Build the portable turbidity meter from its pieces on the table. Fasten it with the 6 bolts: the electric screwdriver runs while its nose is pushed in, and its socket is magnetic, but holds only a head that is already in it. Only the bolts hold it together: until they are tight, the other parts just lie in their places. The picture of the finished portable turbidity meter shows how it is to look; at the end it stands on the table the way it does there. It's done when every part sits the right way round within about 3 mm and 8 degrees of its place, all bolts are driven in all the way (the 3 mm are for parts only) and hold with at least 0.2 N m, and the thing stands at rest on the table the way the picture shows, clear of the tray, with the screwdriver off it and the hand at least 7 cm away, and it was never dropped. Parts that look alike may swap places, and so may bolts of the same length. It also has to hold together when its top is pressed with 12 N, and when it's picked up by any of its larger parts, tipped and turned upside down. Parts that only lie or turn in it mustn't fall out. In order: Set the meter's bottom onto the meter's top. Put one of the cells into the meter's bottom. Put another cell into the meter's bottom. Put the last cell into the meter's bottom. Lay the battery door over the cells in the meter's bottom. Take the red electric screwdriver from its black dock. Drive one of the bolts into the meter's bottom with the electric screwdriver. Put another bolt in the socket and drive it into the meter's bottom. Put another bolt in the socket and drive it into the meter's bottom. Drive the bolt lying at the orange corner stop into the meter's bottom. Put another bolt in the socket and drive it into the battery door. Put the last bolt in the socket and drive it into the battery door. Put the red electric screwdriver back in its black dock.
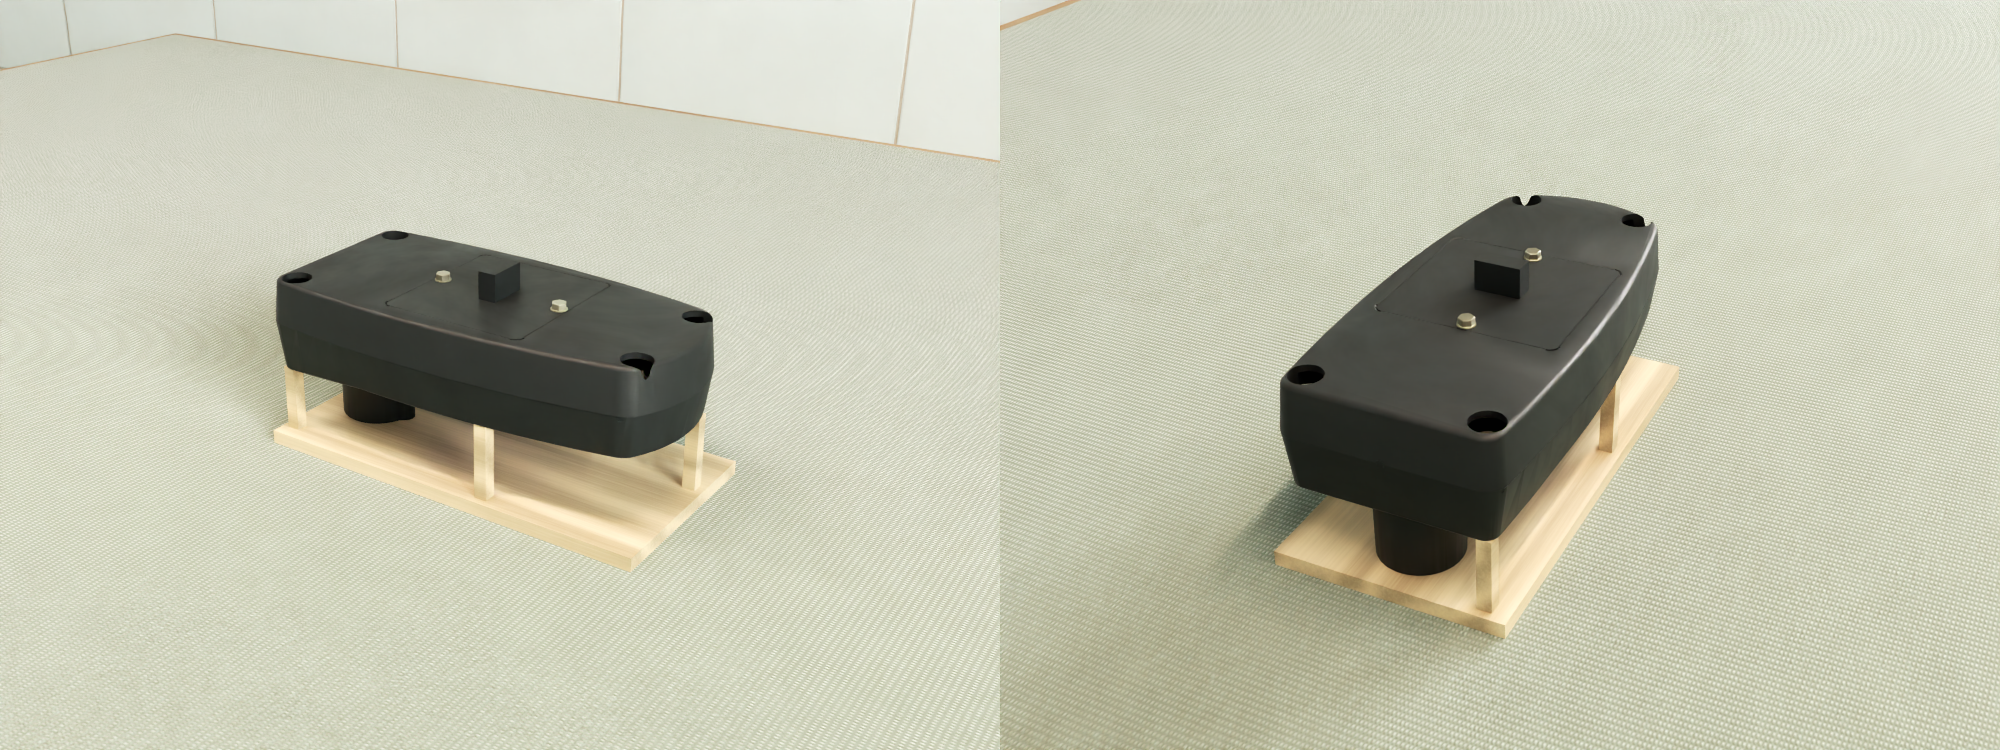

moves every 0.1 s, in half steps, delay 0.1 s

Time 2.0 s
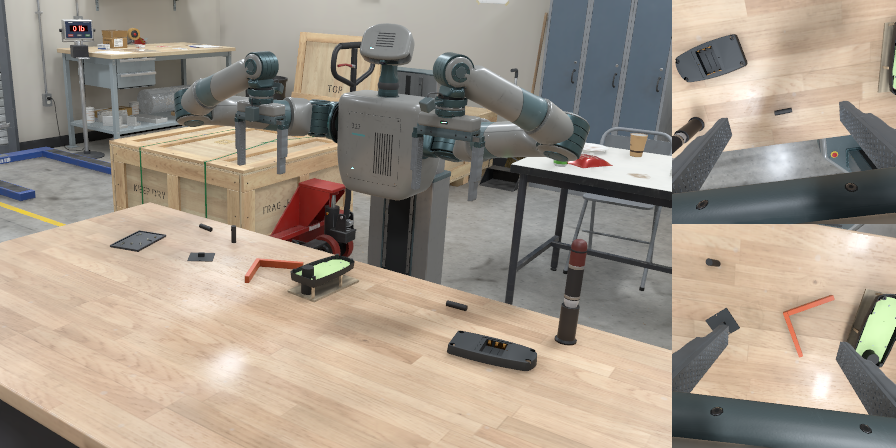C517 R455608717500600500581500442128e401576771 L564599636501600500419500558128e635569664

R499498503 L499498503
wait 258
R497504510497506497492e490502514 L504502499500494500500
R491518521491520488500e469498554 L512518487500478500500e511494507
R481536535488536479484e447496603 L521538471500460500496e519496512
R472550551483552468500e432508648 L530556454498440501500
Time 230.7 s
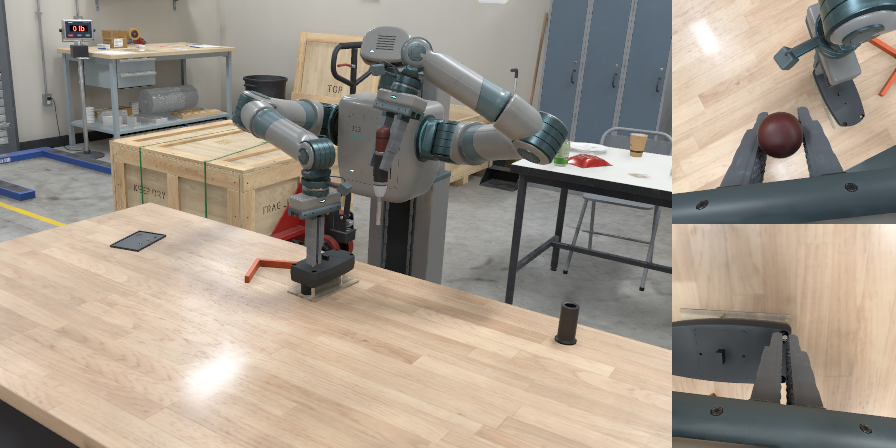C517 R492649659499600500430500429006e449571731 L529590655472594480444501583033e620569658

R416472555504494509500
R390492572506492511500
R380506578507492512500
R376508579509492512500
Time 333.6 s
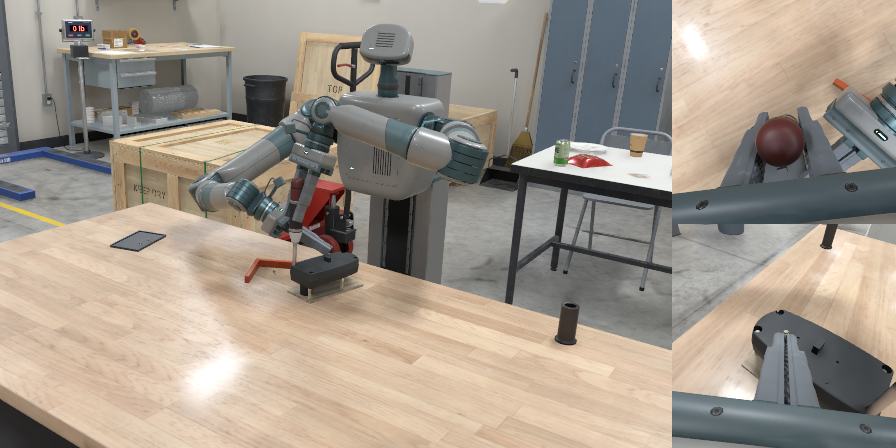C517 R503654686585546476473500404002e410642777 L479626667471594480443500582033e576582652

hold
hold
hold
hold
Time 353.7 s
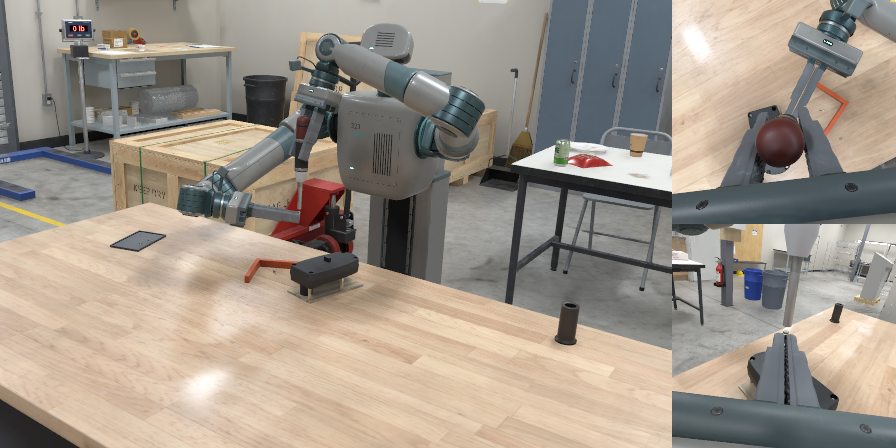C517 R483630681599513499499500400002e417638765 L481592680472594480443500582033e573556658

L501508504
L501510502
R501496502499500498500 L501514502
hold
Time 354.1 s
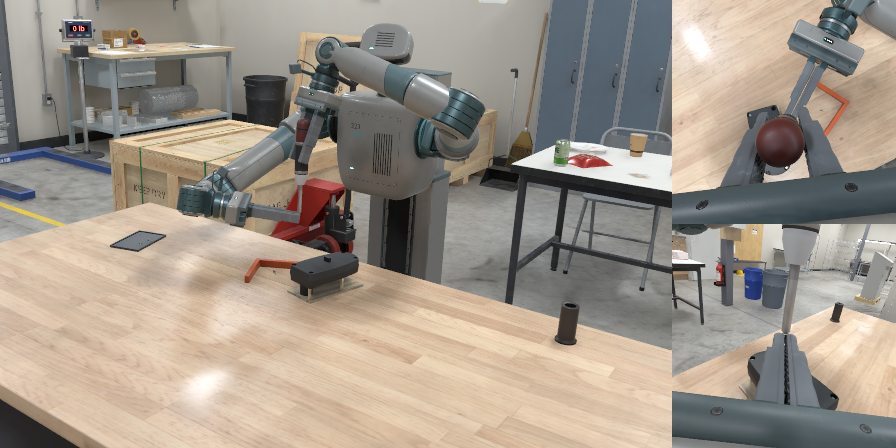C517 R483630681599514499499500400002e417637765 L481594680472594480443500582033e573557657

hold
hold
hold
L500496504
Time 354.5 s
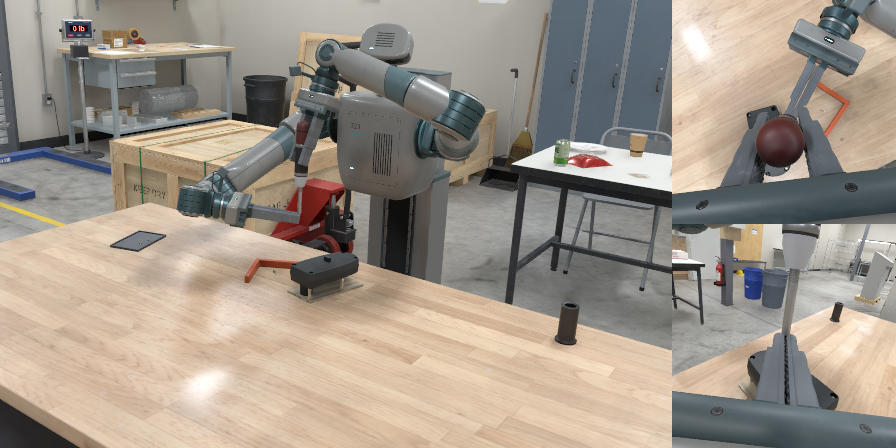C517 R483630681599513499499500400001e417638765 L481595680471594480443500582033e573557657

L501490504
L501490504
hold
L501496504
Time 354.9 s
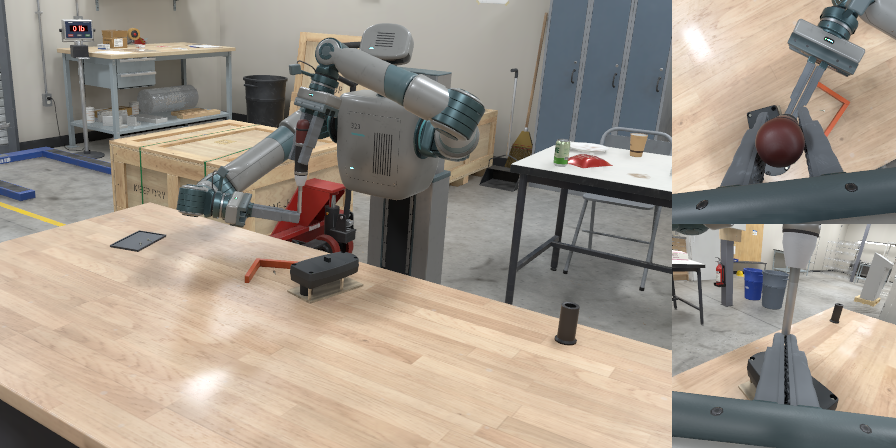C517 R483629681599513499499500400002e417638765 L481594680472594480443500582033e573557657

hold
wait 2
Le473546491
hold
hold
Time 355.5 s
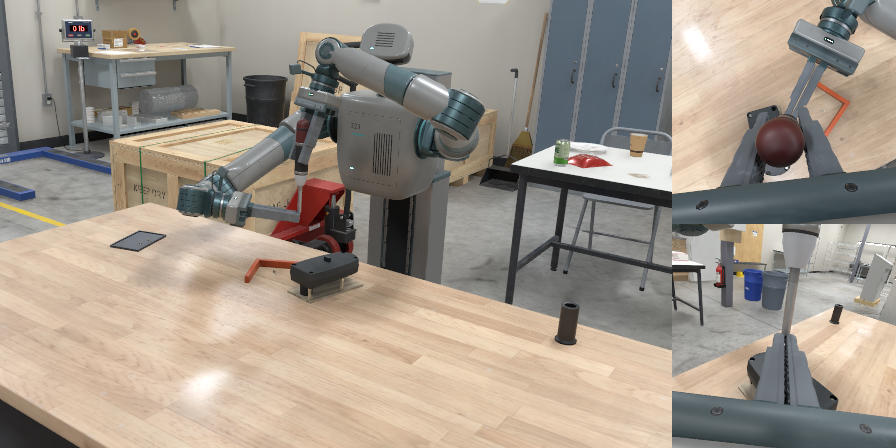C517 R483629681599513499499500400002e417638765 L481593680472594480443501582033e570561657

L501496502
hold
hold
R501500504500500500514
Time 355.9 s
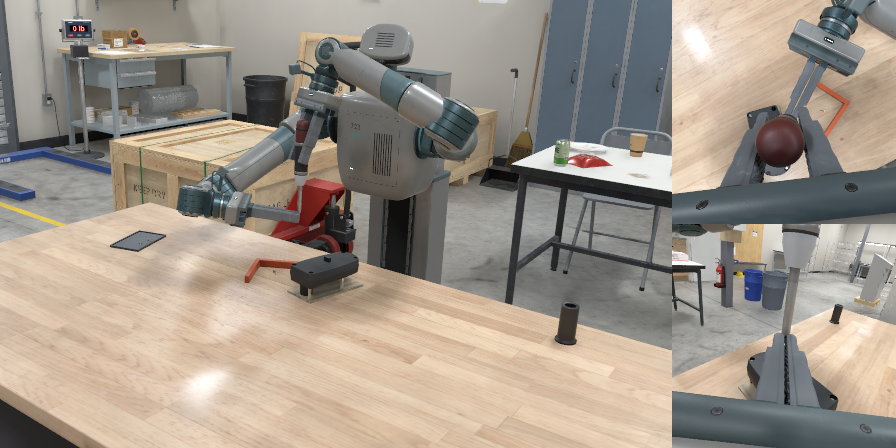C517 R483629681599513499499500400002e417638765 L481593680472594480443500582033e570562656

R501500502500500500508
hold
hold
hold
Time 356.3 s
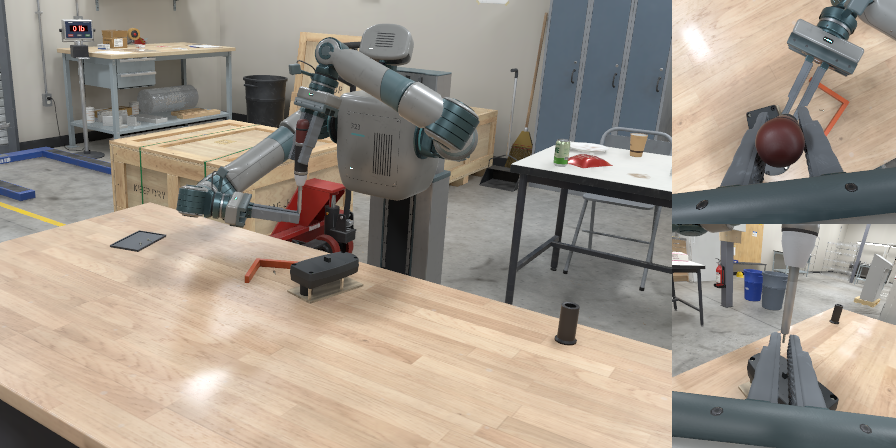C517 R483630681599512499499500400009e417638765 L481594680472594480443500582033e570562656

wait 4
L501486502e504484505
L501472502e510464509
L503454503
L508444503e515444518
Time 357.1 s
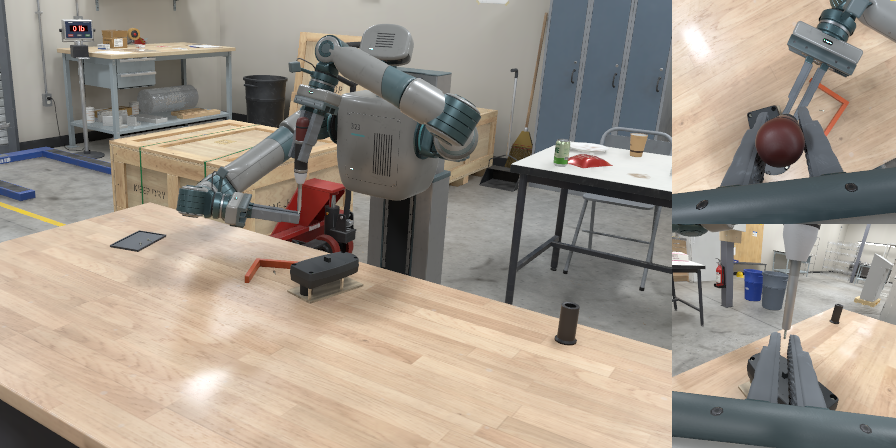C517 R483629681599512499499500400009e417638765 L481590680472594480443500582033e571558657

L536450505e544446513
L571466507
R481498505495500504500 L600494509500500500500
R458500507489498511504 L613520511501500497500e596514489
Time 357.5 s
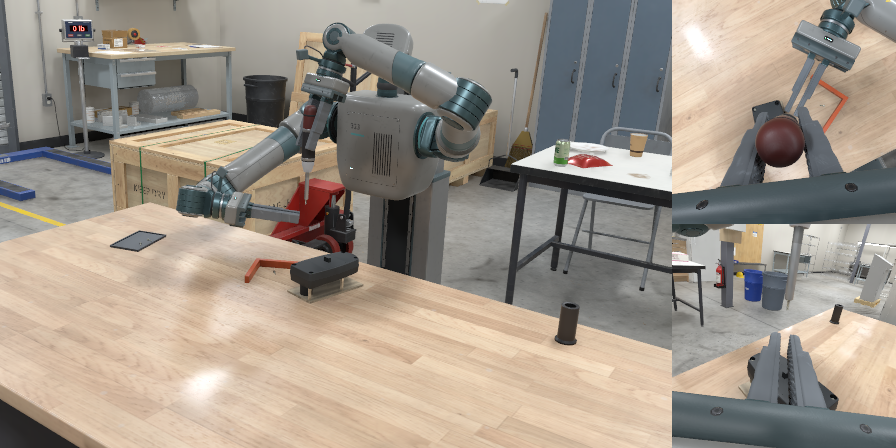C517 R482630681599513499499499400010e417638765 L492585681471594480443500582033e580551659

R447508512472494523500 L614538512
R453520518454490537503 L611548516502500495500
R470528522441484548500 L604562516
R483534523437478554503 L597576513
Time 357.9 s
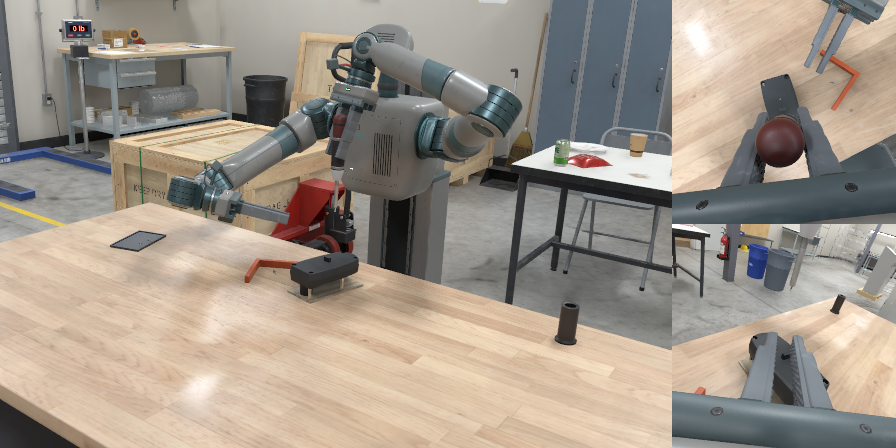C517 R475633683594533499507474404020e413633766 L510594682473594481443501582033e597556657

R490536523436472556500 L574592508503500497500e569560489
R490536523438468556500 L545604506
R490536523440464555500 L521598505
R490536523442460556505 L508584505
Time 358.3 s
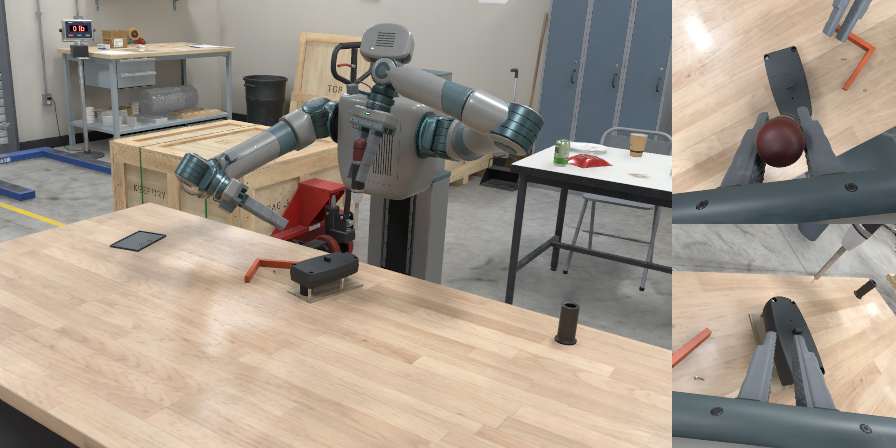C517 R473639686582557498532452418020e409627768 L517609683473595482443500582033e606566655

R490536525447454557500 L503554503
R490534525451450557503 L501528504
R488534526456446558500
R488532524459442556503
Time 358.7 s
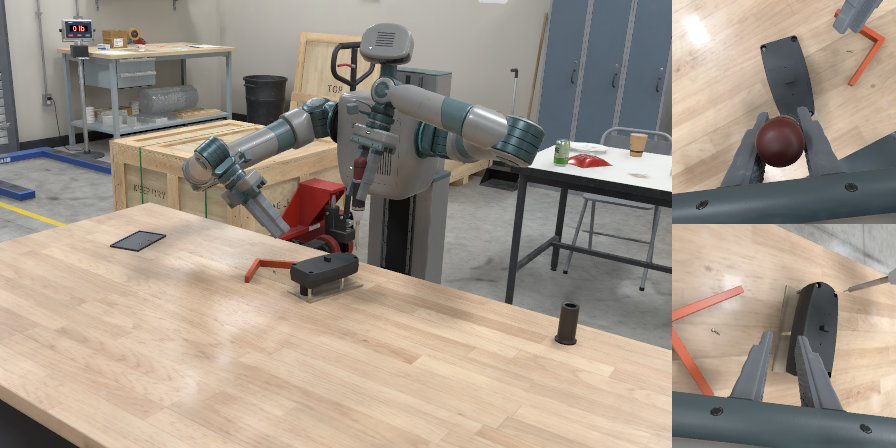C517 R472645690561580497567447447028e408622767 L518616683474595482443500582033e607571654

R485532523466440556500
R485530523470438556503
R485530523477434558500e501440474
R486534525483432558500e504434471 Le501496502
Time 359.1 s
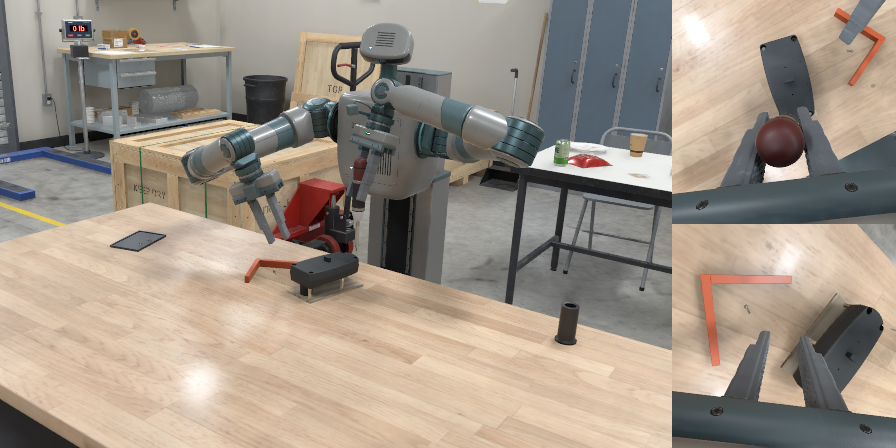C517 R469650693533594497593467484034e408616764 L517617683474595482443500582033e607571654

R484542525487434556500e505434473
R483554523489438551500e505442479
R487560518491454538500
R492560512495474521505
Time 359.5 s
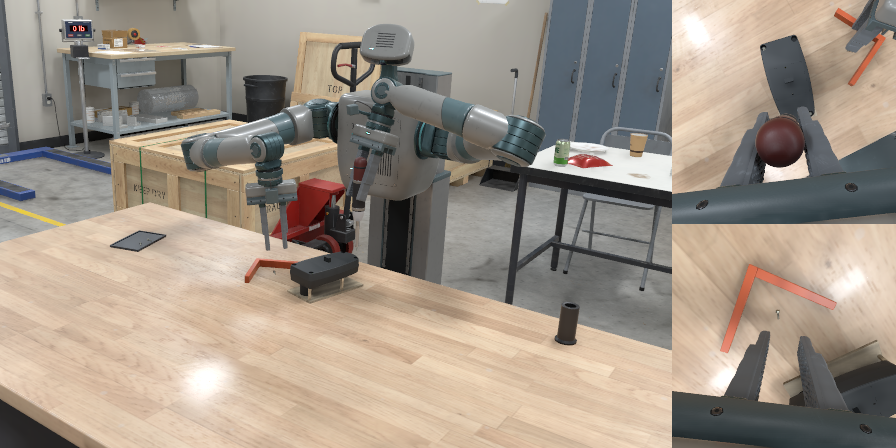C517 R467659696505600498598496520034e408606761 L518616683474595482443500582033e607570654

R498544507
R500524504501496502497
hold
hold
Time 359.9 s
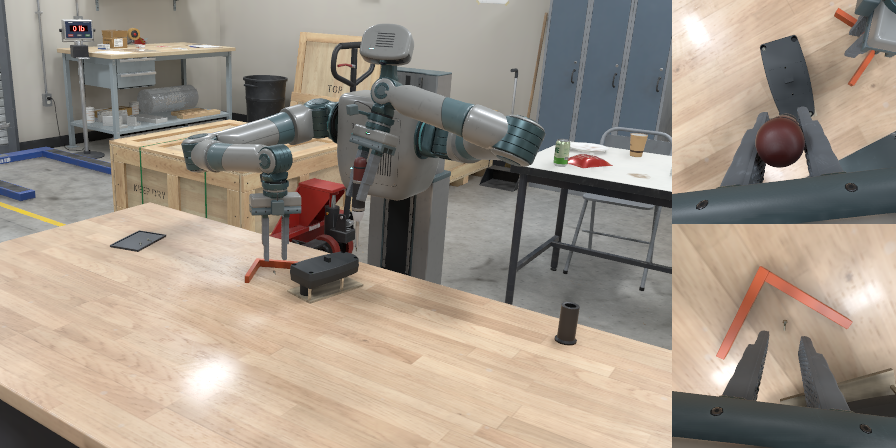C517 R467665697501600497597499525036e409608761 L518616683474595482443500582033e607570654

hold
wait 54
R501500502498500501473
R501510502498498501500 L501502504
R501522502498492501500 L501508502
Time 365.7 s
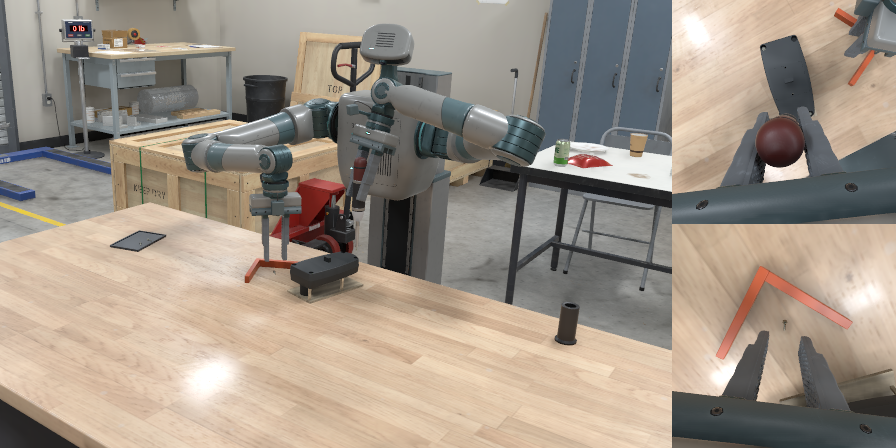C517 R467665697501600497597500525007e409608761 L517617683474595482443500582033e607570654

R500536504500488500500 L501516502
R501546504500484500500 L501520502
R501544504 L499520503
R501536502498492501500 L499516503
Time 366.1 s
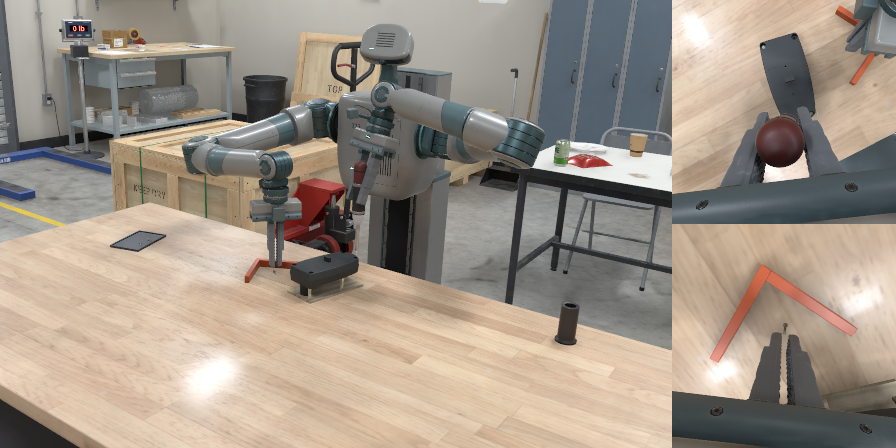C517 R467672697501600497595500532007e409611761 L518620682474595482443500582033e607572654

R499524503 L500510504
R499516503
hold
R501504504 L501496502
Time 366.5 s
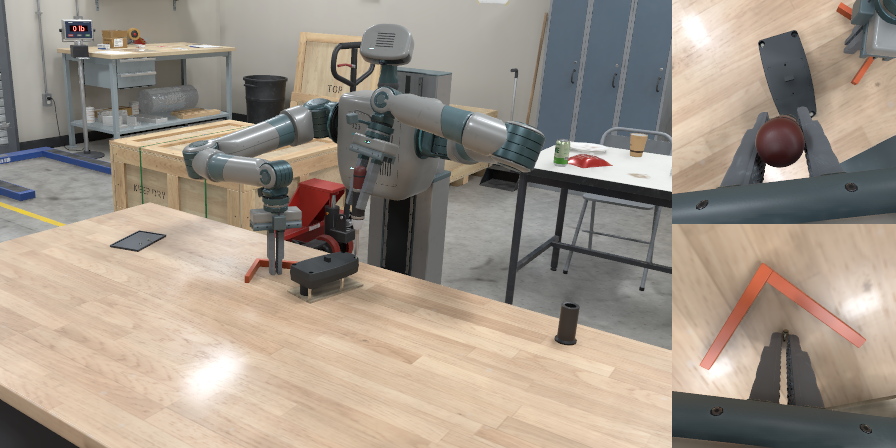C517 R467675697501600496594500534007e409613762 L518622683474595482443500582033e607573654

hold
hold
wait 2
Re497492499 Le479544491
hold
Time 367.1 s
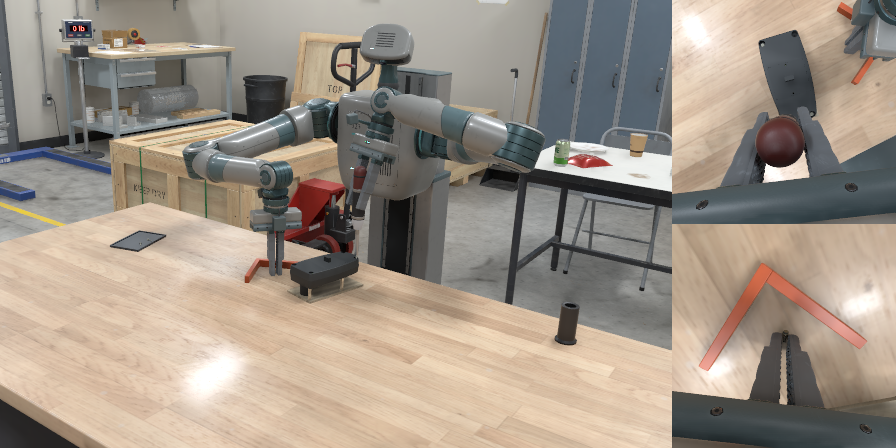C517 R467675697501600496594500534007e409613762 L518622682474595482443500582033e607575653

hold
hold
hold
hold
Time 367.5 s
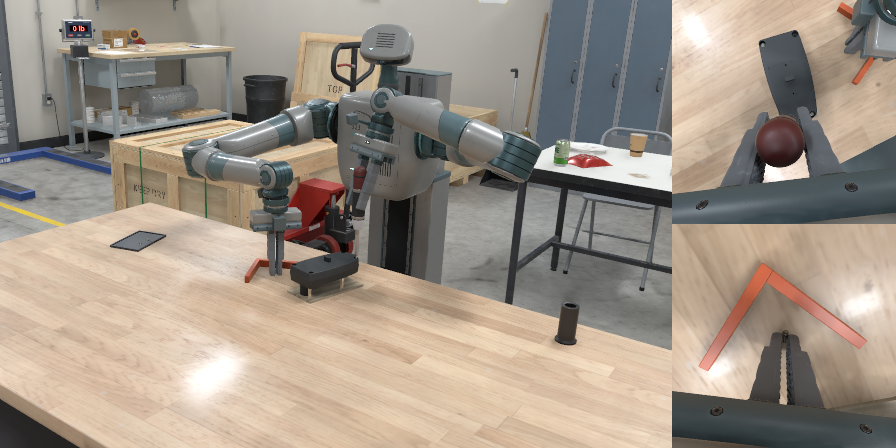C517 R467675697501600496594500534007e409612762 L518622682474595482443500582033e605579652

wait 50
R499502503500500500493
L499500503
R499502503 L499506503
L499510503
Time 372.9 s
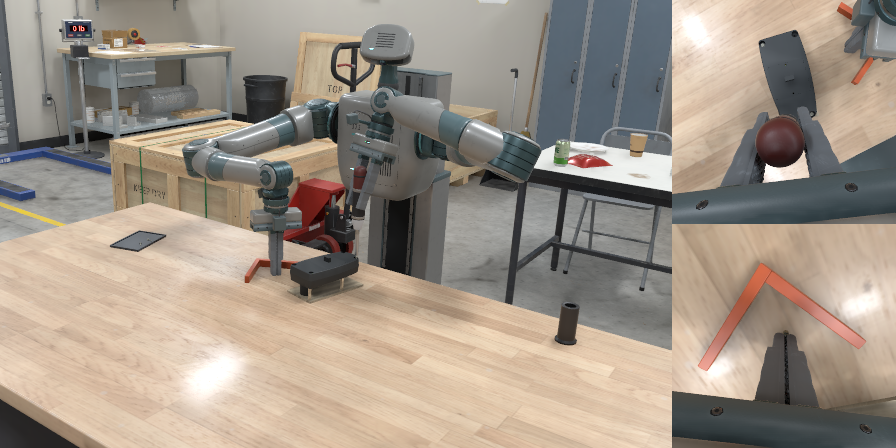C517 R467675697501600496594500534002e409612762 L518622682474595482443500582033e605579652

hold
hold
hold
hold
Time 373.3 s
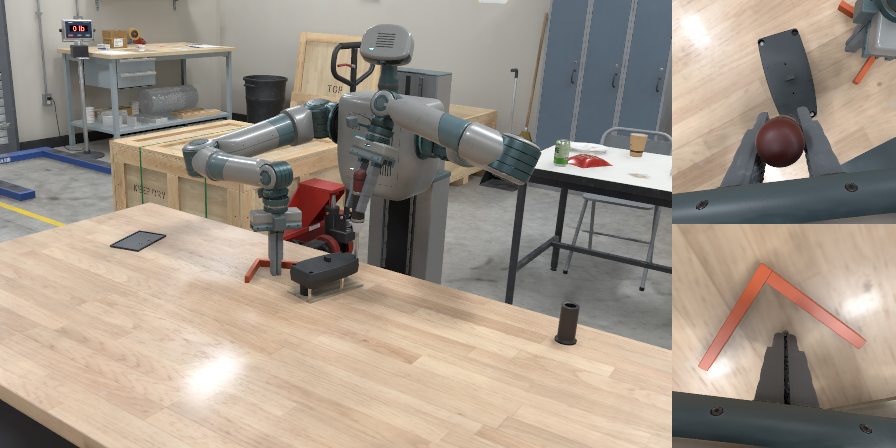C517 R467675697501600497594500534002e409612762 L518624682474595482443500582033e605580652

hold
Le493510498
hold
hold
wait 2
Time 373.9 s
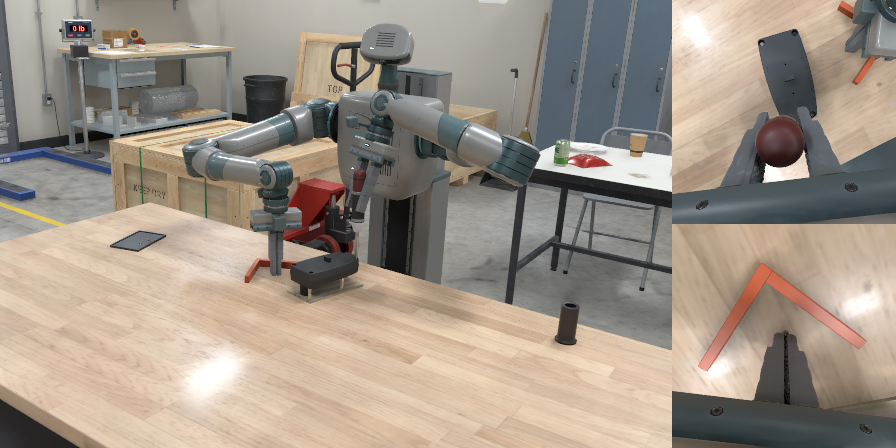C517 R467675697501600497594500534002e409612762 L517624682474595482443500582033e605581652

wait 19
R499498503
R499476503 L500500504
R501446502499502498500 L501504504
R507410497505514492500 L501508504
R518390495511528483500 L503508503
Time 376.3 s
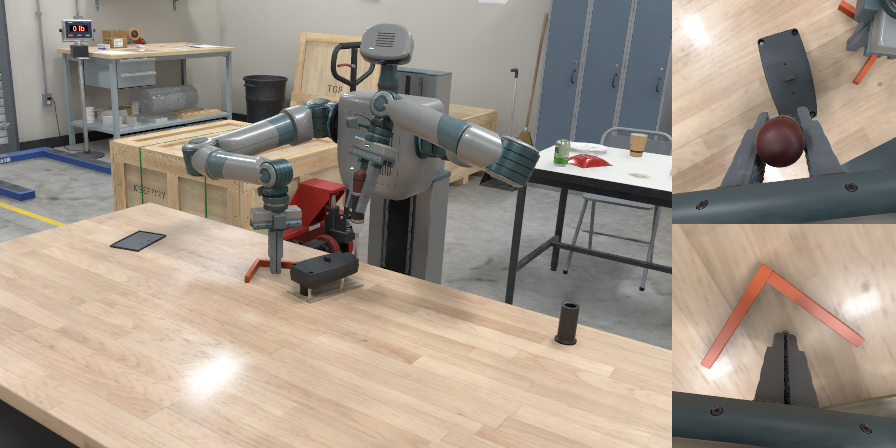C517 R467671697502600496594500533002e408608761 L517625682474595482443500582033e605582652

R528396489517546472500 L501512502
R537412484521558464500 L501514502
R542434480525566458500 L501514502
R543448479526570456500
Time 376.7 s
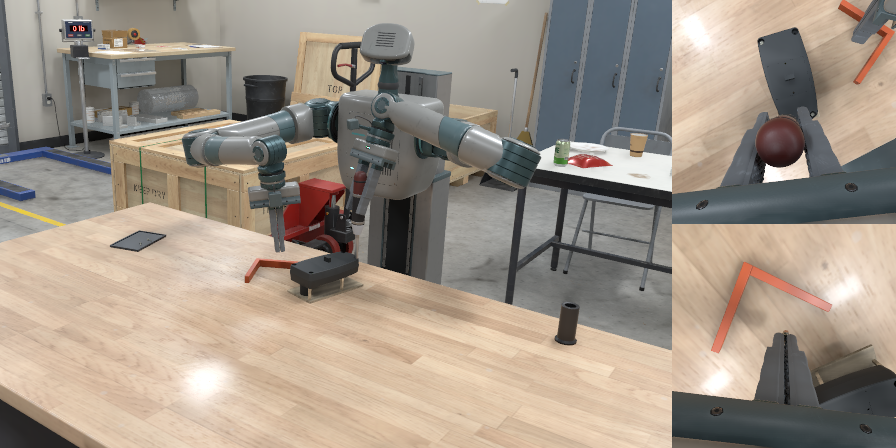C517 R472655695517599503598483507002e410604759 L518626682473595482443500582033e606583652

R545458479530570456500
R545464477536568459500 L499510503
R545466479543566460500
R545466479548564463500
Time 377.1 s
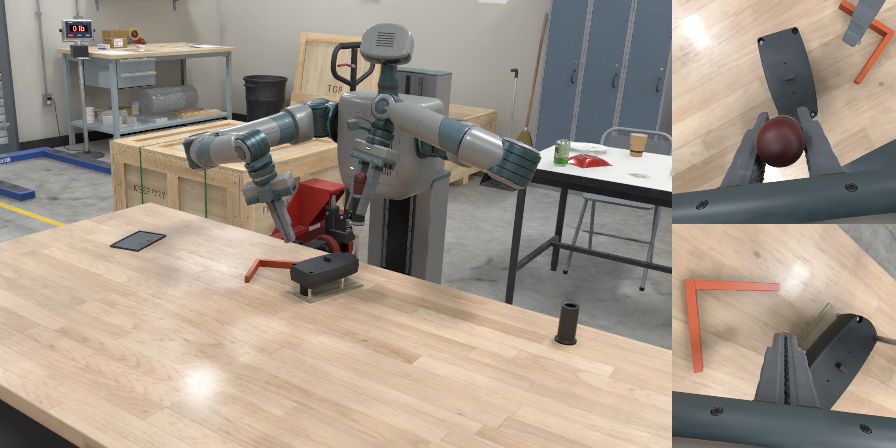C517 R479648691542590509586463465002e411607757 L518626682473595482443500582033e605583652

R545466479553560465500 L501512502
R543464479557556465500
R546466480563550468500
R547468482565548469500 L501512504
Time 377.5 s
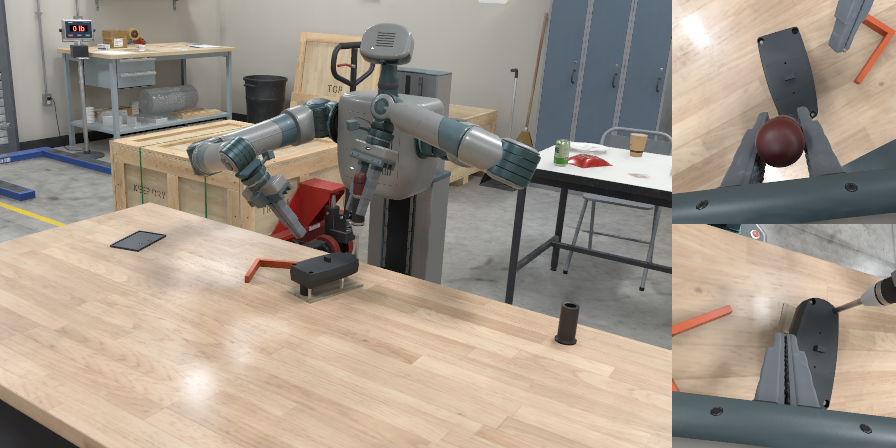C517 R486643688564575516560465428002e415610754 L518626682473595482443500582033e606583652

R555476481568546470500
R564488482566546471500
R573512489555536475500
R577538501540526481500
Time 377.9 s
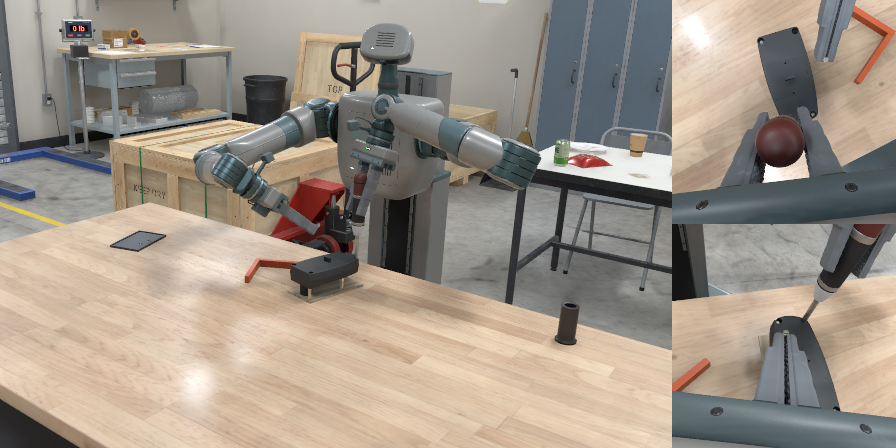C517 R495639684580556523534489407002e421616750 L518626682473595482443500582033e606583652

R576558510522516490500
R568566517e515552507 L500512504
R548560514
R528548511
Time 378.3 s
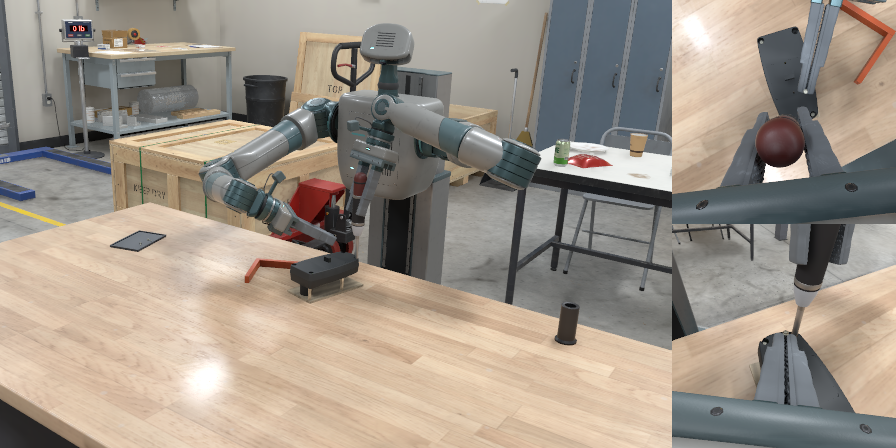C517 R508650686585548522525500403002e424625751 L518626683473595481443500582033e605583652

R512536504 L499512503
R503524503
R501514502 L499512503
hold
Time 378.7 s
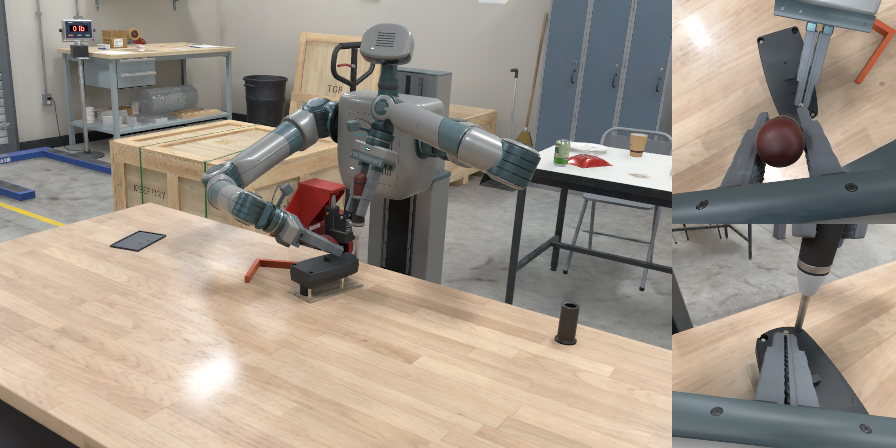C517 R510654686586547522525500403002e425628751 L518626683473595481443500582033e605583652

hold
hold
L499512503
hold
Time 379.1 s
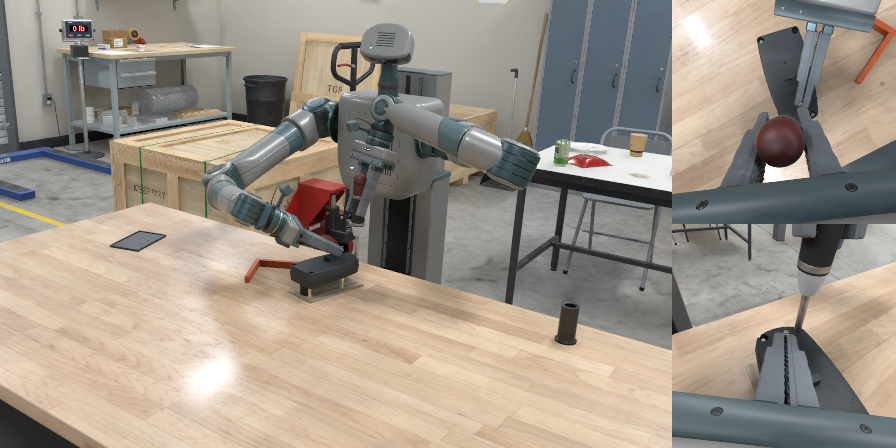C517 R510654686586547522525500403002e425628751 L518627683474595481443500582033e605583652

L499512503
L501512502
hold
hold
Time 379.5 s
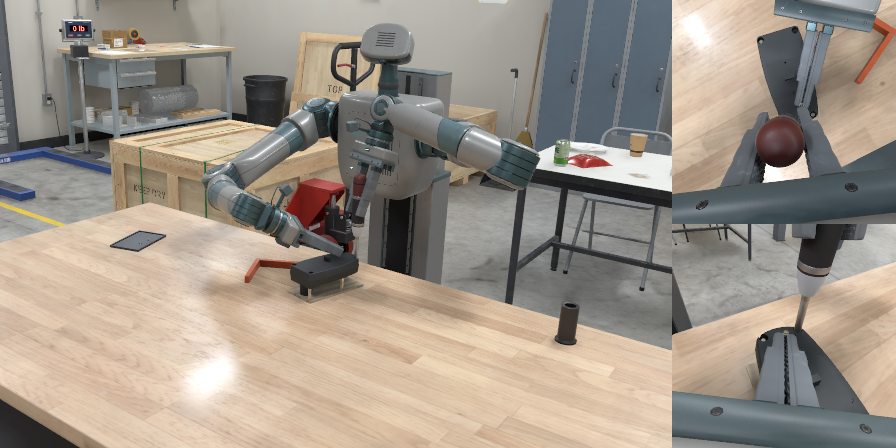C517 R510654686586547522525500403002e425628751 L518627683474595481443500582033e605584652

hold
hold
hold
hold
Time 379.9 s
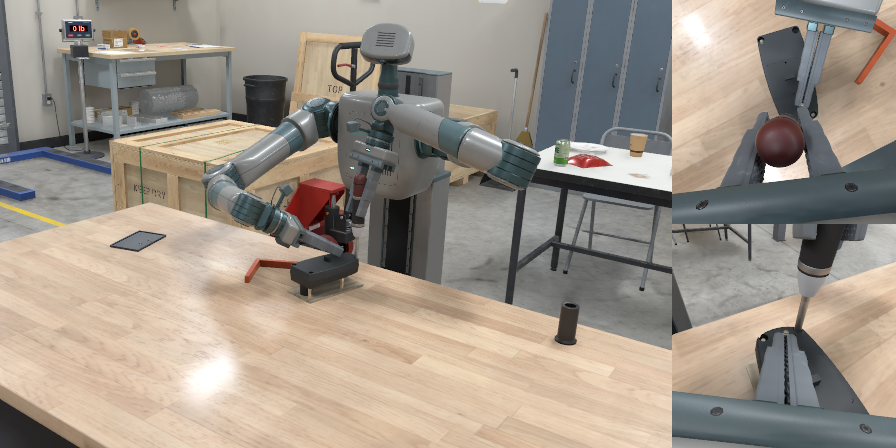C517 R510654686586547522525500403002e425628751 L518627682474595481443500582033e605584652

hold
hold
hold
hold
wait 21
